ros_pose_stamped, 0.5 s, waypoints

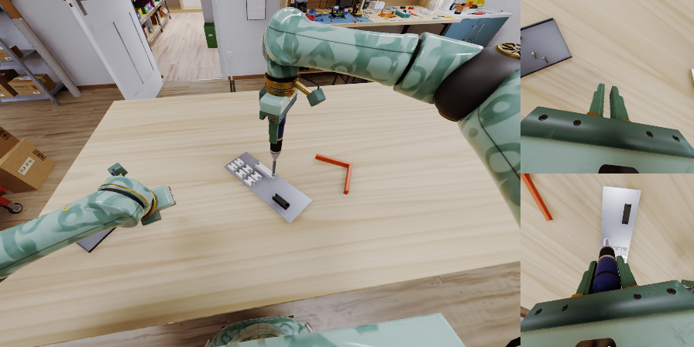R 562 -100 202, 0 0 -100, -83 56 0, 33. L 468 238 64, 49 16 -86, 32 -95 1, 11. Base. Camera 179 -9 519, 62 -8 -78, -12 -99 0
right_pose: {position: {x: 0.5617, y: -0.0995, z: 0.2021}, orientation: {x: -0.471, y: 0.882, z: -0.001, w: 0.002}}
right_gripper: {position: 0.0330}
left_pose: {position: {x: 0.4678, y: 0.2380, z: 0.0641}, orientation: {x: -0.951, y: -0.159, z: -0.263, w: 0.040}}
left_gripper: {position: 0.0114}
base: {forward: 0.0000, left: 0.0000, turn_left: 0.000}

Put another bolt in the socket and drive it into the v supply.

right_pose: {position: {x: 0.5618, y: -0.1001, z: 0.2033}, orientation: {x: -0.470, y: 0.882, z: -0.002, w: 0.001}}
right_gripper: {position: 0.0230}
left_pose: {position: {x: 0.4578, y: 0.3505, z: 0.0498}, orientation: {x: -0.923, y: -0.381, z: -0.040, w: 0.016}}
base: {forward: 0.0000, left: 0.0002, turn_left: 0.000}
